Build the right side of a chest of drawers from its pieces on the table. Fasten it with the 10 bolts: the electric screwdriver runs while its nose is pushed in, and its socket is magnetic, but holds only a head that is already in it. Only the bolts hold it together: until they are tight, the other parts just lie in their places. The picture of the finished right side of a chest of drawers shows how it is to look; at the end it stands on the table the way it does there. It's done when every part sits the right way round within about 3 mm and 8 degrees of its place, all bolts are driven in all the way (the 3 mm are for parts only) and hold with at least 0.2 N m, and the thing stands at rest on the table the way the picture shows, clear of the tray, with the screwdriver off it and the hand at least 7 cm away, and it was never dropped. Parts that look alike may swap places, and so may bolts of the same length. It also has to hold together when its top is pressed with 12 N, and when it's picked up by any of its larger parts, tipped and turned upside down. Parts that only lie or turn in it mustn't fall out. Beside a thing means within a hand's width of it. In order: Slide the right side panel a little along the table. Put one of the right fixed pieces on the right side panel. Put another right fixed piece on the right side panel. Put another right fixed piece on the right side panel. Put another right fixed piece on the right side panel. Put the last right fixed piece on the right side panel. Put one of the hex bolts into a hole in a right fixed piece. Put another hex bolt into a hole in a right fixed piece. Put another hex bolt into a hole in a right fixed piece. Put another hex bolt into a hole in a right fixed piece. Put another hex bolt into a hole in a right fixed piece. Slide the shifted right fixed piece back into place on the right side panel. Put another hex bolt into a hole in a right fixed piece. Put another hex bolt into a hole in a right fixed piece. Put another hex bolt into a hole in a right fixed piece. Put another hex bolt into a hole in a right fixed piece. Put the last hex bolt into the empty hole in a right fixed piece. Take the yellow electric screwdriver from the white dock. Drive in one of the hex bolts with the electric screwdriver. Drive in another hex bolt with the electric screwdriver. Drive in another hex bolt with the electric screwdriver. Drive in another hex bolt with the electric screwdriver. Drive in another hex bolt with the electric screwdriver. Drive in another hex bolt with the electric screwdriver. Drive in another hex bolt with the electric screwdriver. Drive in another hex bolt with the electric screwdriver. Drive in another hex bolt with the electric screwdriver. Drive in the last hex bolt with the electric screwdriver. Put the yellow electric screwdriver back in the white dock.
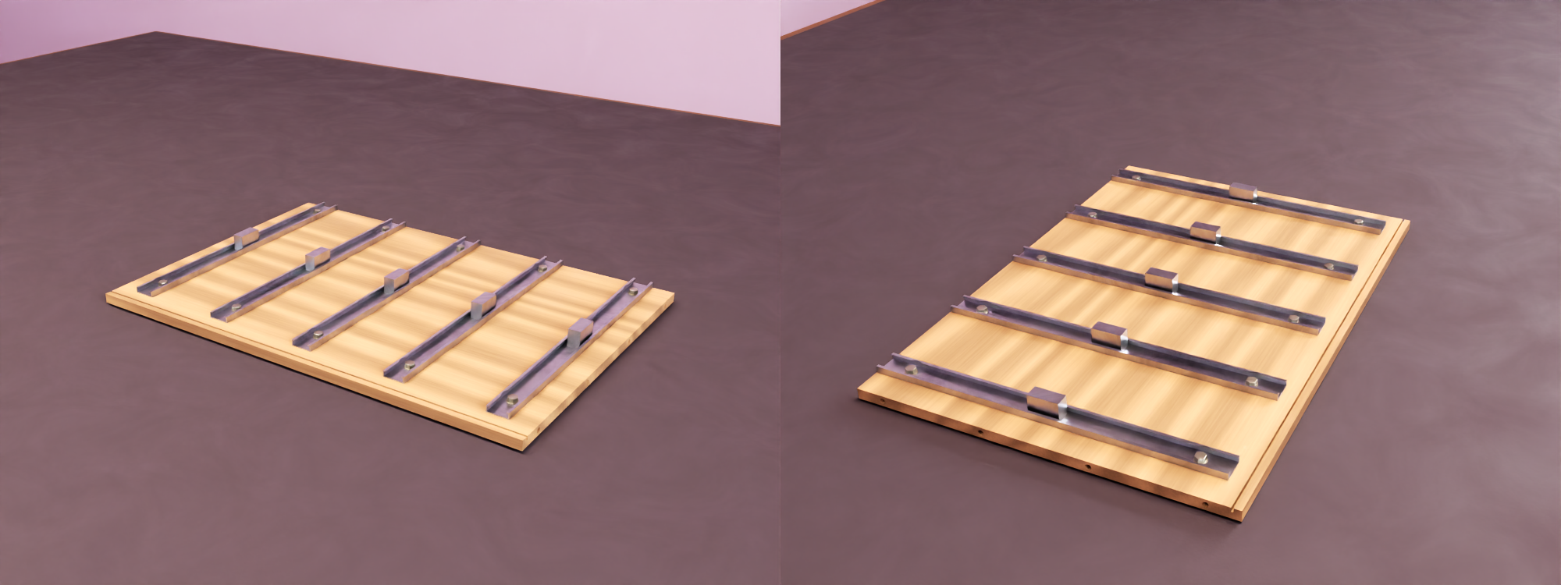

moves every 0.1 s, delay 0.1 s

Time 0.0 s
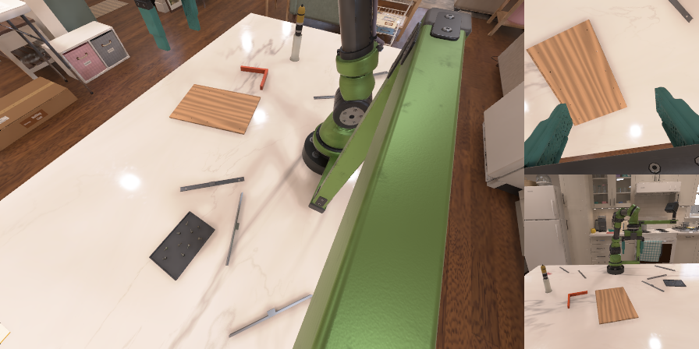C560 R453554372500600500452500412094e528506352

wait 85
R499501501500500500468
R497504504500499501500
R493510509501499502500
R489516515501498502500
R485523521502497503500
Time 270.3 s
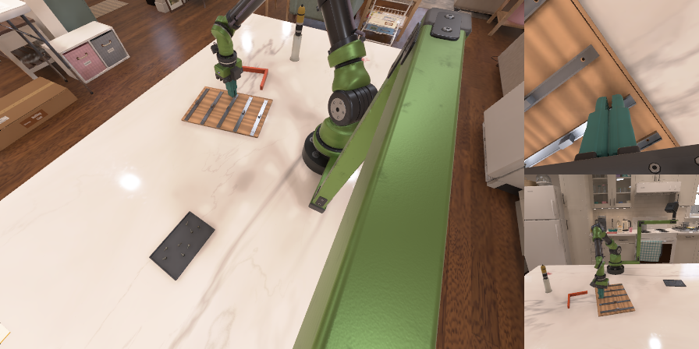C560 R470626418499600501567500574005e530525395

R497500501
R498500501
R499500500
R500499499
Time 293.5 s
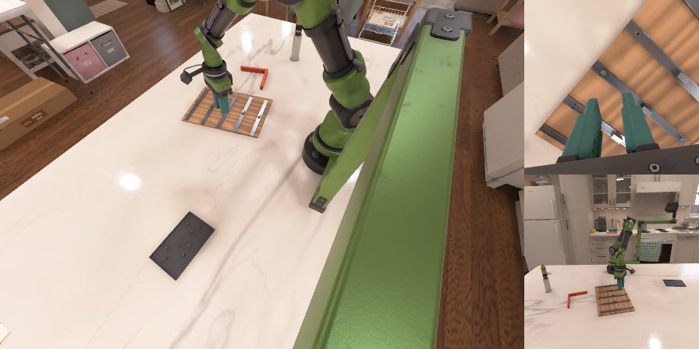C560 R465616382498600498430500571026e512514338

R499498476499457501500
R499498476499457501500
R500498477499457500500
R501497478499457500500
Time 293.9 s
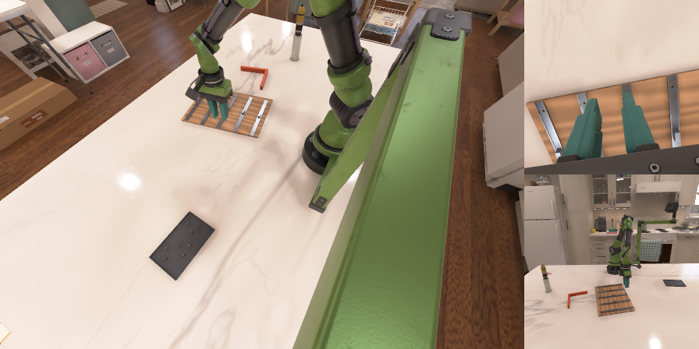C560 R464615373499600496403499523026e516512340

R500497477498457500500
R500497476498457499500
R499497476498457499500e503498498
R499497476498457499500
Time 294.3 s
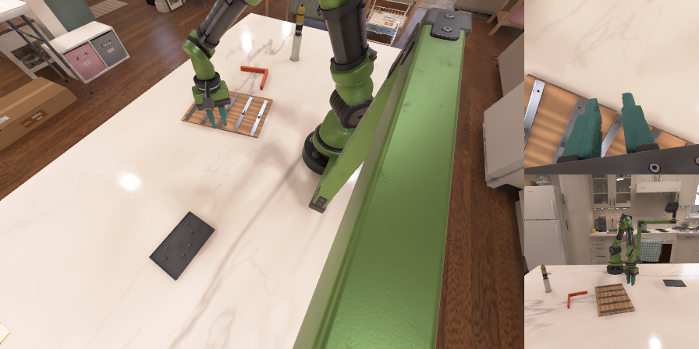C560 R465614363502600494408500460026e519510341

R499498475498457498500
R498499475498457498500
R497500474498457497500
R496501473498457497500
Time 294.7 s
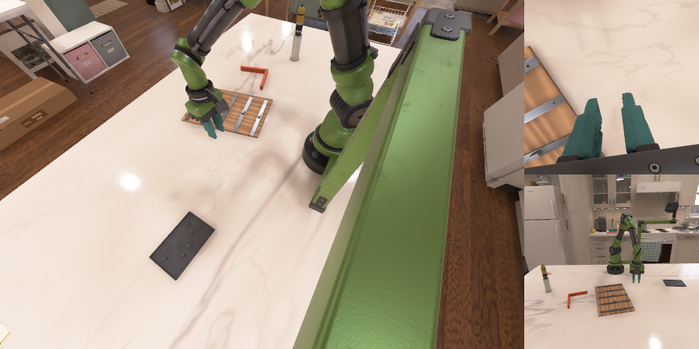C560 R464613352508600495450500413026e519509340

R496501472499457496500
R494501472500458495500
R493501471500458495500
R493502469501458494500
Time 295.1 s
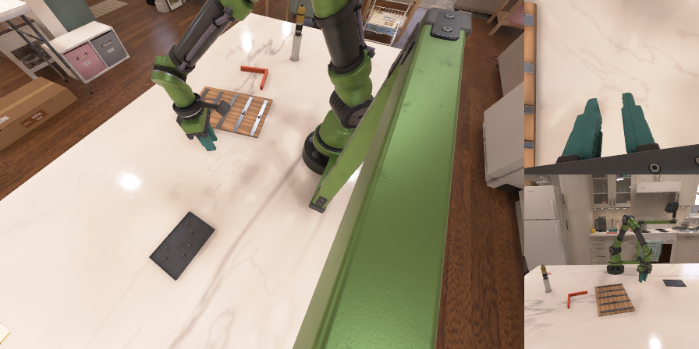C560 R461614339517599504519500402026e515512337

R493502466502458494500
R491502463504460493500e488513477
R490502461506461493500
R489504459508463493500
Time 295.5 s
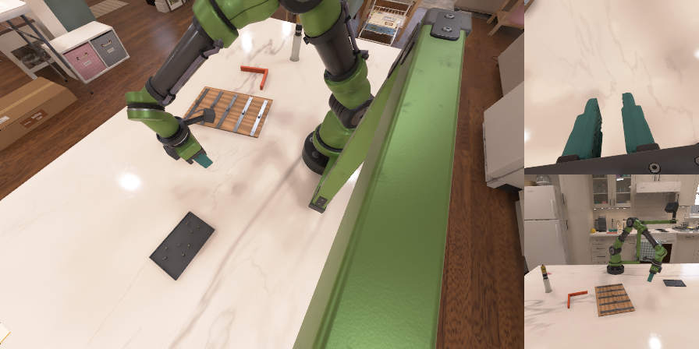C560 R458615323520596521571500430026e510518328

R488505457509465494500e485522474
R488506454510469494500e482527476
R488508453512474495500e480533475
R488510454513479496500e480540472
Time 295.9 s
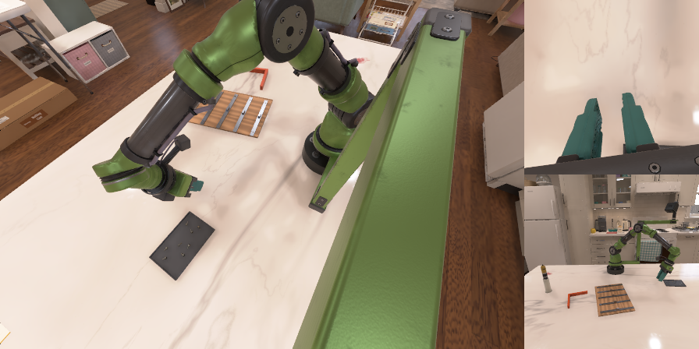C560 R453616307515590540594500465026e504526320

R488511457513483497500e483545469
R491512465511488499500e489543472
R494512474509492500500
R497510485505496500500e496525486
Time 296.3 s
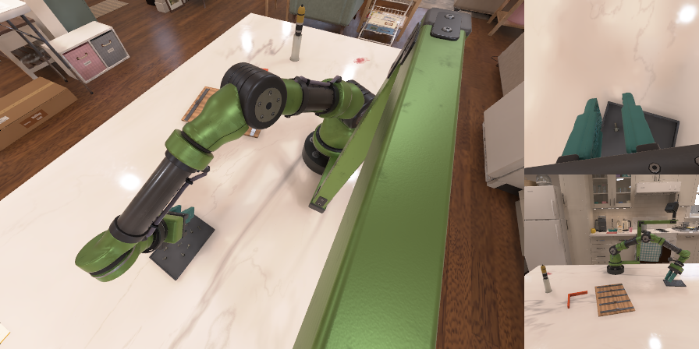C560 R449622289507580559599500488026e497547304

R499507493502498500500
R499503498
hold
R500500500500500500500
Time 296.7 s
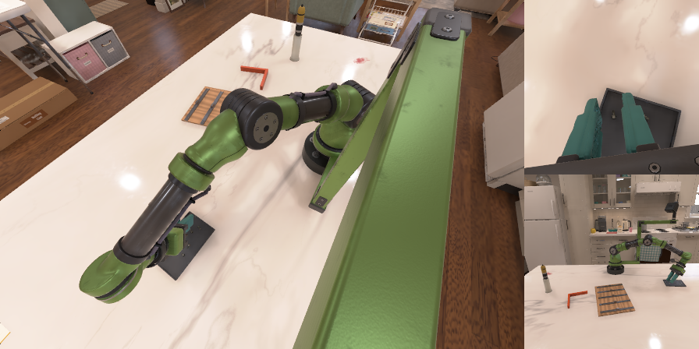C560 R449624287506579561600501490026e496551303

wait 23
R500500500500500500495
R500501500e497503503
R499502500500501500500
R499503501500502500500
R500504501500502500495e496505503
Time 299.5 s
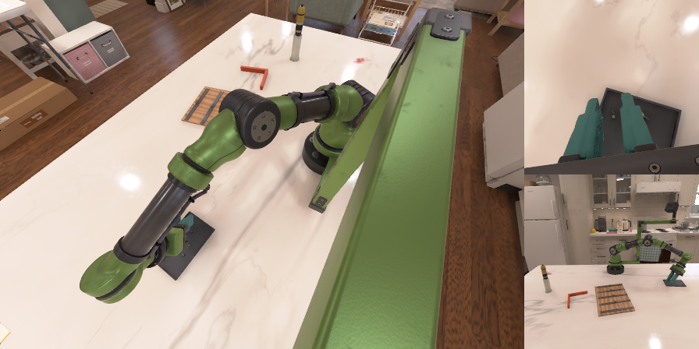C560 R448624287506579561599500489020e496551304

R501504501500502500500
R501504500500502500495
R500504500500502500500e496506503
R500505500500502500500
